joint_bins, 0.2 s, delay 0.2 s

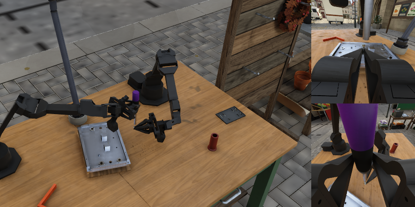R joints 51 31 58 62 49 109, 354 115 1045, -11 93 -35, 99 13 1, 31. L joints 23 29 102 84 88 49, 360 119 900, -44 -89 -11, -90 44 0, 2. Camera 1455 -764 2194, -58 52 -63, 63 77 7

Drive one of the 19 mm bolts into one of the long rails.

128 128 128 128 128 128 81 127 126 128 128 128 130 0
